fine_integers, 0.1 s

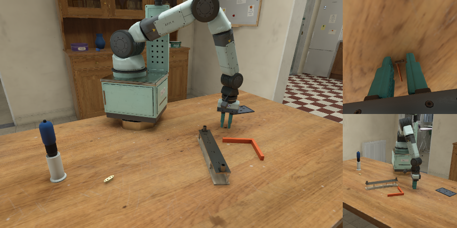R -48 432 19, 0 0 -100, -5 -100 0, 22. Camera 911 387 472, -89 -21 -40, -24 97 2
-4822,43187,1913,31381,-861,23,2248

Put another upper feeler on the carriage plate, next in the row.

-4823,43187,1513,31385,-863,32,2248
